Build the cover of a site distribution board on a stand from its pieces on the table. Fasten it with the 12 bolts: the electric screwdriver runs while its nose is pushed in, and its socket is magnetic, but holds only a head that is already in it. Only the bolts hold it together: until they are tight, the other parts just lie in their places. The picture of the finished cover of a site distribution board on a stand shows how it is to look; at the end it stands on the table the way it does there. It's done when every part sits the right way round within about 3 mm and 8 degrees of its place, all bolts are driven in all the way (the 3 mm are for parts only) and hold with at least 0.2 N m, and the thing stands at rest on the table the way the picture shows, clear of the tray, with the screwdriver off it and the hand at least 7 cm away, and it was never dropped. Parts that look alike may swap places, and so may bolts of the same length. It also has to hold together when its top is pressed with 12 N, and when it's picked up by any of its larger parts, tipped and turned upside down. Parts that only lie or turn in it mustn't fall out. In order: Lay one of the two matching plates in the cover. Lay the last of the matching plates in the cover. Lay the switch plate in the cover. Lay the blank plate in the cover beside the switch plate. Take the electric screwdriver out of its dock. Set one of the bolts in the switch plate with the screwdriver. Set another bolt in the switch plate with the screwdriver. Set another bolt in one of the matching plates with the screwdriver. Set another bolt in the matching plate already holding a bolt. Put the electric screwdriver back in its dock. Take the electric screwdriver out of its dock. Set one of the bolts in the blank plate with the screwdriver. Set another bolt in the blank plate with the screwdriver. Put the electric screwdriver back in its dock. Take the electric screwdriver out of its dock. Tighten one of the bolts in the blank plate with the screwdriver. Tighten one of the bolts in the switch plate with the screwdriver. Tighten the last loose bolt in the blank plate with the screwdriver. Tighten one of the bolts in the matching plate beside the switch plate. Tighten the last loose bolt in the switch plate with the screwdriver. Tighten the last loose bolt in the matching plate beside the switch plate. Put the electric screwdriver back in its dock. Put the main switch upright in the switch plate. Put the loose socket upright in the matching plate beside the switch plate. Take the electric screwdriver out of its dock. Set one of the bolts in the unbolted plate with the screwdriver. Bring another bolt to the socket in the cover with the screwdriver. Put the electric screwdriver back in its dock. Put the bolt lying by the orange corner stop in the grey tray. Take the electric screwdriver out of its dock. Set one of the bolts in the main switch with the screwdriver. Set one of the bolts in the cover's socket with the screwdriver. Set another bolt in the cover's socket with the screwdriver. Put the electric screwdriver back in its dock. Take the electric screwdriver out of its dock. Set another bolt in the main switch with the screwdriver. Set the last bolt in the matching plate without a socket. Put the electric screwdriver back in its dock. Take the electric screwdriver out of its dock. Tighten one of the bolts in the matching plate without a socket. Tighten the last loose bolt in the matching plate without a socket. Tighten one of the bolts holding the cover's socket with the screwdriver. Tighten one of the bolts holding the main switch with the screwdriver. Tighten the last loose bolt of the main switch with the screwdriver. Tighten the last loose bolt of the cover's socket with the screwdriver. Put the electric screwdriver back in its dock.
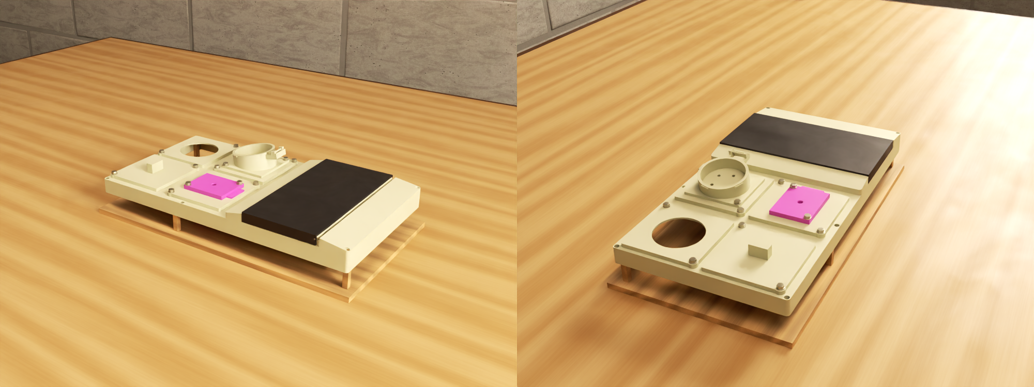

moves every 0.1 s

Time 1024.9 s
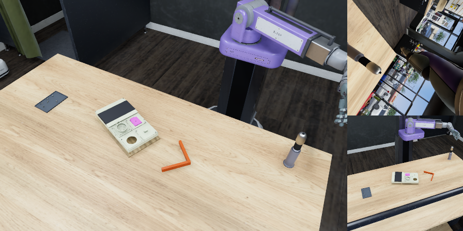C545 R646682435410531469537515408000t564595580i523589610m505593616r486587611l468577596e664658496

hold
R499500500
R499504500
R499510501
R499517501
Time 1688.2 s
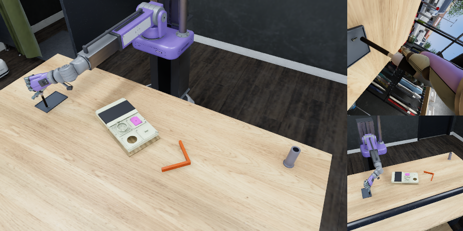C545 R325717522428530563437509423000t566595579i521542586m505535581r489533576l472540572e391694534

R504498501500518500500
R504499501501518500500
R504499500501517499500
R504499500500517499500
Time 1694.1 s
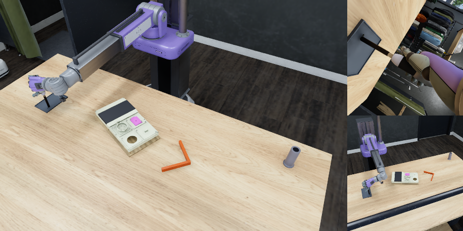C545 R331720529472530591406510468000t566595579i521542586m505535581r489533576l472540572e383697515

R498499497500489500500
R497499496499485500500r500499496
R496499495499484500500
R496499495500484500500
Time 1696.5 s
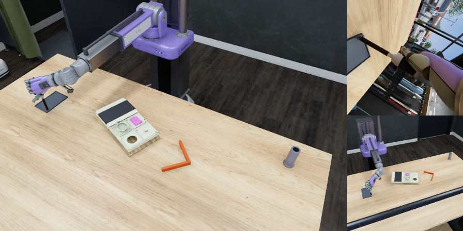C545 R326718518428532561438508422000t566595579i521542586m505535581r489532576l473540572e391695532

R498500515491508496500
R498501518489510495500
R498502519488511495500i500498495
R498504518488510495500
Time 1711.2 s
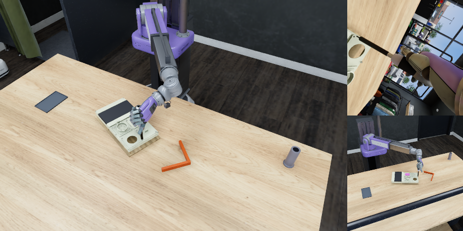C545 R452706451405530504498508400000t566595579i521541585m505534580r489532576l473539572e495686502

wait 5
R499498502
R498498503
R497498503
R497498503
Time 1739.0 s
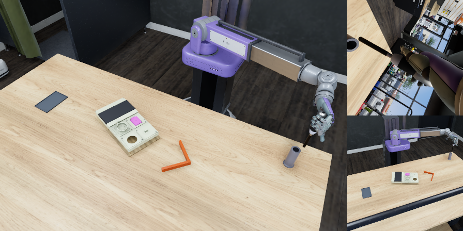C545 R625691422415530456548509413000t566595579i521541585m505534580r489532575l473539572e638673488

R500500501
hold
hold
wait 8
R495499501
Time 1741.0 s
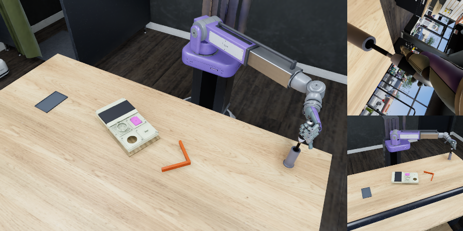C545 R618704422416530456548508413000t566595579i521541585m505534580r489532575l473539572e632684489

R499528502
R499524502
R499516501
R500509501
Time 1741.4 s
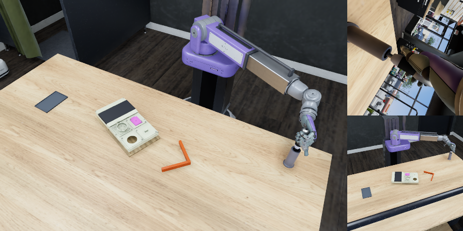C545 R618715422416530456548508413000t566595579i521541585m505534580r489532575l473539572e632693489

hold
hold
hold
hold
R499499500
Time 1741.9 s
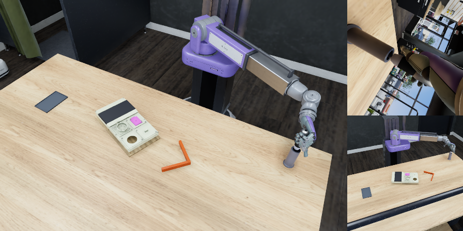C545 R618716422416530456549508413000t566595579i521541585m505534580r489532575l473539572e632694489

R499502500
R499504501
R500504501
R500503501
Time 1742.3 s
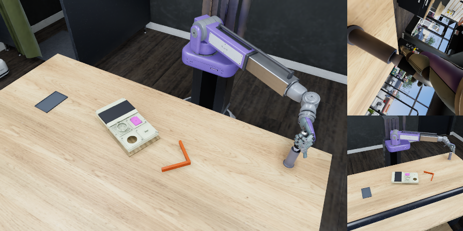C545 R618718422416530456549508413000t566595579i521541585m505534580r489532575l473539572e632696489

R499503501
R499503501
R499503500
R499502500
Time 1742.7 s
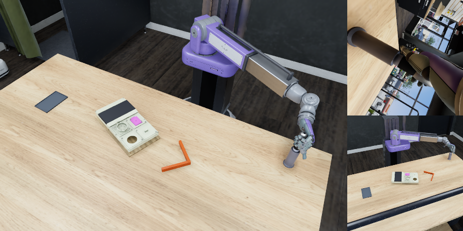C545 R618720422416530456549508413000t566595579i521541585m505534580r489532575l473539572e632697489

R499503500
R499498501
hold
hold
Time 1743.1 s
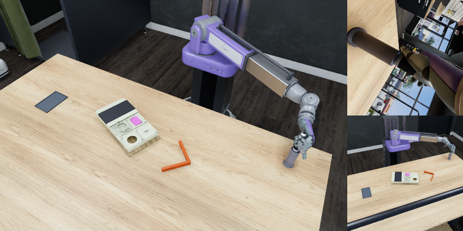C545 R618720422416531456548508413000t566595579i521541585m505534580r489532575l473539572e632697489

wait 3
R499499500i500499496m500500496r500500497l500500499
Ri500504506m500508512r500506510l499504506
Ri501523519m500533530r499531530l498517519
Ri502545523m500551533r498548533l495533522
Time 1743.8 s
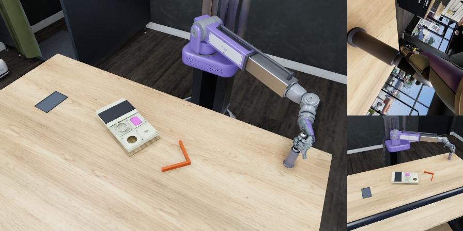C545 R618720422416531456549508413000t566595580i521548594m505545595r489541589l472545580e632697489

Rr498541521l496530515
Rt498501500r498522506l497517506
Ri501508500m500513501r499512501l499508501
hold
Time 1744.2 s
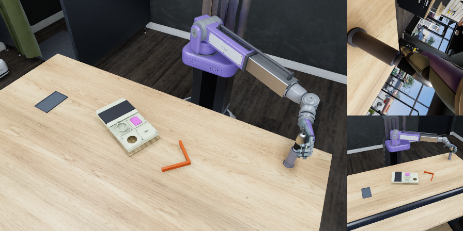C545 R618720422416531456549508413000t565595580i523587610m505588616r487582610l468574596e632697489

hold
Ri500501500
hold
Rt498501500
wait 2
R501499502
R505499504
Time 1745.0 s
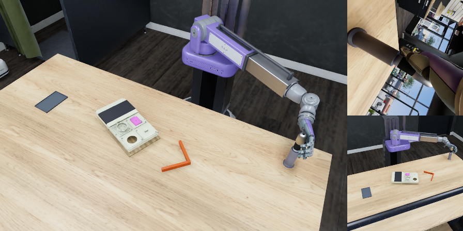C545 R619720422416531456549508413000t564596580i524589609m505593616r486586611l468576596e632697489

R513499509501500501500
R520499513502500502500t501500500
R525498515505499503500
R528497516507499503500
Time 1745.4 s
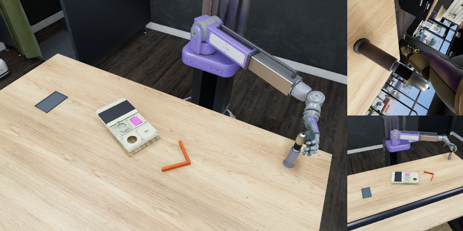C545 R626720427415530456549512414000t564596580i524589609m505593616r486587611l468576596e639696492

R529497517507499504500
R528498516508499504500
R526498516508500504500
R525497515507500504500
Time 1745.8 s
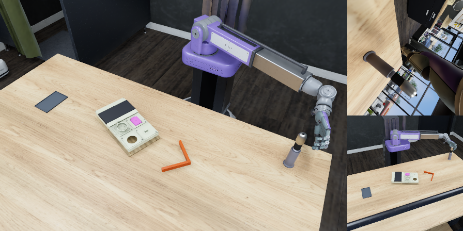C545 R639719434414530459549525416000t564596580i524589609m505593616r486587611l468576596e651693496

R519497512506499503500
R512497508504499502500
R505498504
hold
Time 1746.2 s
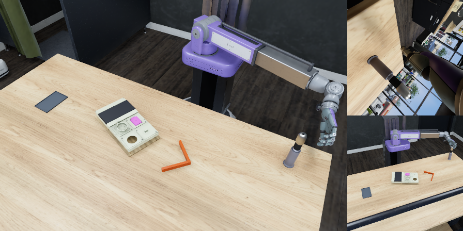C545 R645718437413529459549532419000t564596580i524589609m505593616r486587611l468576596e657691497

hold
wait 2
Rt502497501i500501501
Rt511478514i499505506m500502502r500502501l500501501
Rt506448532i498511509m499506504r500507505l501505503
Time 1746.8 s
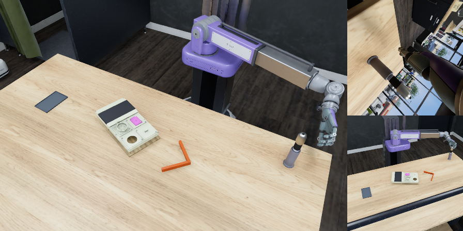C545 R645718437413529459549532419000t571583589i523593614m505594617r486588612l468577596e657691497

Rt479423540i498512508m499506505r501514508l502514505
Rt445417527i499509503m499506504r501516506l503521502
Rt450445512i499503501m500503503r501509503l503519499
Rt468473500i500501500m500505502r501501502
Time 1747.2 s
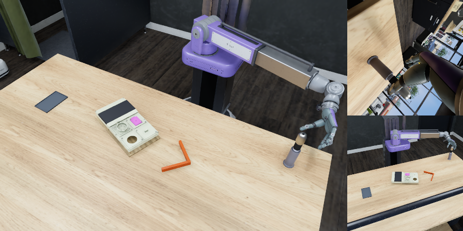C545 R645718437413529459549532419091t524497625i521603619m504602622r487604619l471600599e657691497

Rt488490497m500504501r500499501l501503499
Rt498495497r500502500l501501500
Rt497497498l501500500
hold
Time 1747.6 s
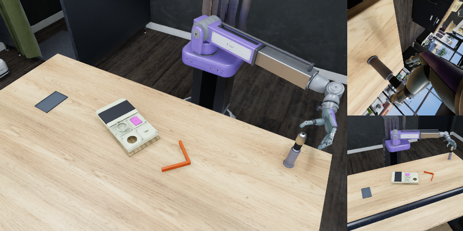C545 R645718437413529459549532419093t517490622i522604619m504605623r488605620l472601598e657691497

hold
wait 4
R495499499
R489499496
R480498491
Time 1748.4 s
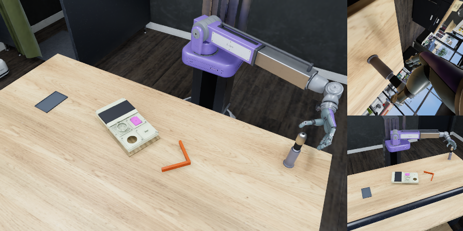C545 R643718436413529459549532419093t515490622i522604619m504605623r488606619l472601598e655691497

R473498488
R470499486
R471500486
R473500487
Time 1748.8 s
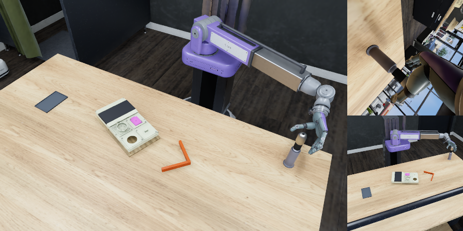C545 R631718431413529460549532419093t515490622i522604619m504605623r488606619l472601598e645691492

R477499488
R479499490
R480499490
R484499492
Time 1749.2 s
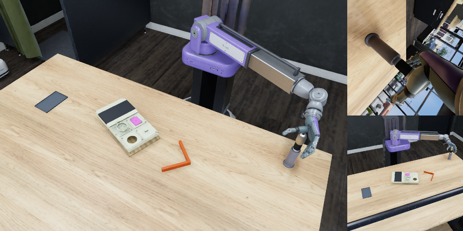C545 R622718426413529460549532419093t515490622i522604619m504605623r488606619l472601598e637691488

R489498494
R494498497
hold
R499499501
hold
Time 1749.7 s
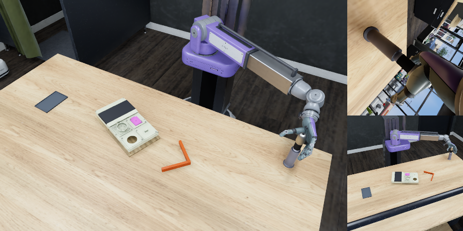C545 R619718424413529459549532419093t515490622i522604619m504605623r488606619l472601598e634691486

hold
R499499500
R497498499
R496498498
R495499497
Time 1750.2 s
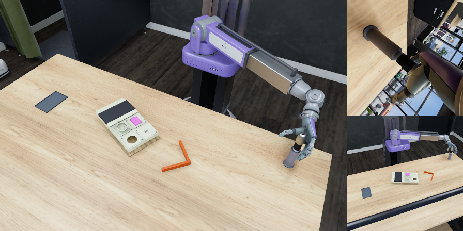C545 R618718423413529459549532419093t515490622i522604619m504605623r488606619l472601598e633691486

R495499497
R496499497
R497499498
hold
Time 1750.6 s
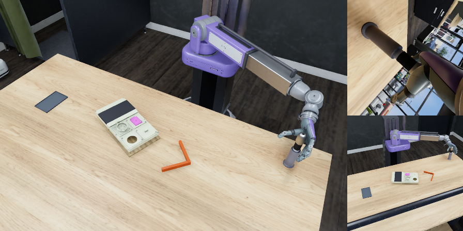C545 R617718422413529459549532419093t515490622i522604619m504605623r488606619l472601598e632691485

hold
R499499501
hold
Ri500499500l500499501
Rt503511502i500481503m500491501r500498501
Rt511536501i500452495m500465497r500477503l500492504
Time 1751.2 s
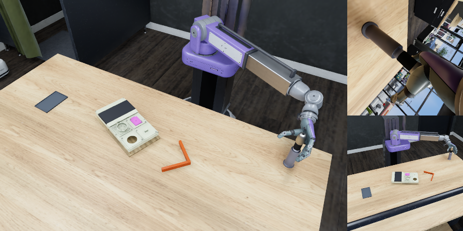C545 R617718422413529459549532419093t516492623i522598620m504603623r488605620l472601599e632691485

Rt514555493i498439472m501438478r501442491l503462505
Rt512557482i497453457m501441459r503430463l507439488
Rt508535484i497476462m501462459r504449452l509442465
Rt505516489i499494484r503479462l505467465
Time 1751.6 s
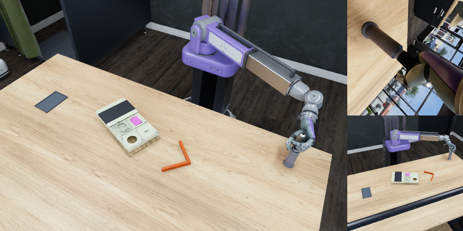C545 R617718422413529459549531419000t533550613i520537588m505534588r490531590l478540590e632691485

Rt503512492i500496491m500496490
Ri500497492m500498493r501499494l502498492
Rt499509494i500496491m500499496r500499497l501499496
R499498501t498509494i500496490m500499495r500499497l500500496
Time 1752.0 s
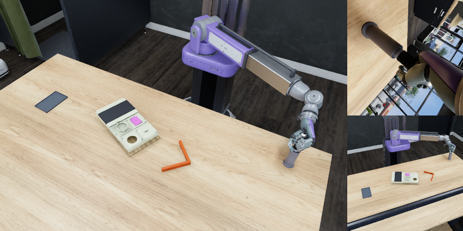C545 R617718422413529459549532419000t537559606i519535581m505529576r492526572l481529568e632691485

Rt499508494i500497491r500499497l501500497
R499497500t497508494i500497491m500500496r500500498
R499496500t497508494i500497490l501500498
Rt497508495i500497489r500500498l501500498
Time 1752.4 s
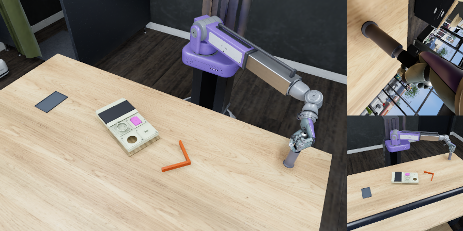C545 R617718422413529459549532419000t535564601i519534578m505529574r492526570l481529565e632691485

R500497501i500497489
R500496501i500497489l502500498
R500496501i500496488m501499498r499500498
hold
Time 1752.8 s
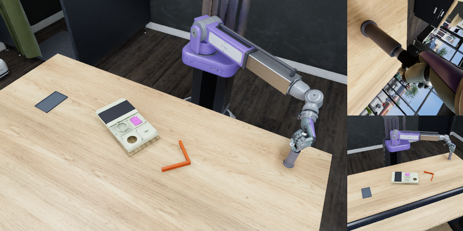C545 R617717422413529459549532419000t535566601i519534577m506529574r492526570l481529564e632690485

Rt497506497i500496487
hold
Rt497506498i500496486
Rm500500498r500500499
R499497501i500496485
R500496500m499500498
R500493500i500496484l502501499
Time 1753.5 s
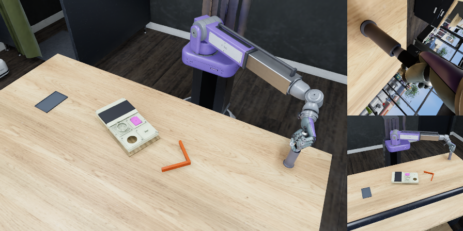C545 R617716422413529459549532419000t534565603i519533576m506529573r492526569l481528564e632689485

R500489501t498506495m499500499
R500482501i500495483
R500475501l503500499
R500469501t498506496i500495482
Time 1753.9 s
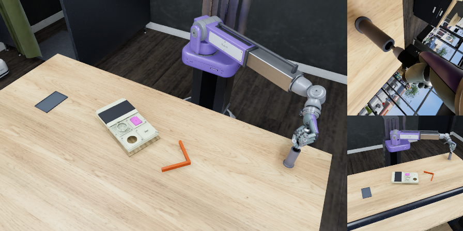C545 R617710422413529459549532419000t534566601i519533576m505529574r492526569l482529564e632684485

R500465501m501499499
R499463502i500496481l503501499
R497463502
R497467502i500496480m500500499
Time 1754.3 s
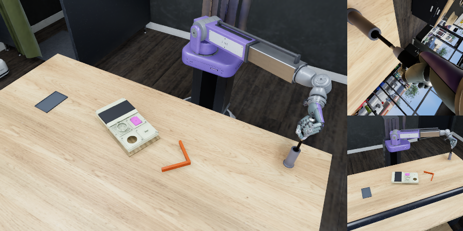C545 R617695422413529459549532419000t534566601i519532576m506528574r492526570l482528564e632671485

R499471501
R500478500l502501499
R500485500i500496479
R499492500t498505497
